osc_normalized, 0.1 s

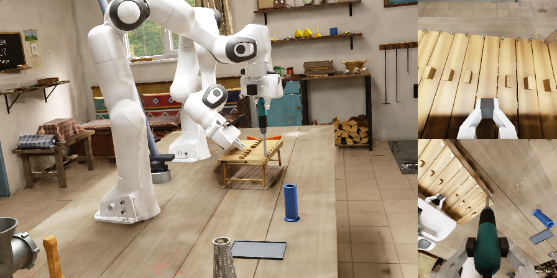R 466 -96 307, 0 -1 -100, 71 -70 0, 31. L 354 18 131, 73 -1 -69, -1 -100 1, 0. Camera 720 -1784 579, -26 94 -22, 97 24 -9

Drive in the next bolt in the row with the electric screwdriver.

[0.000, 0.000, 0.000, 0.000, 0.000, 0.000, 1.00, 0.000, 0.000, 0.000, 0.000, 0.000, 0.000, 0.99]
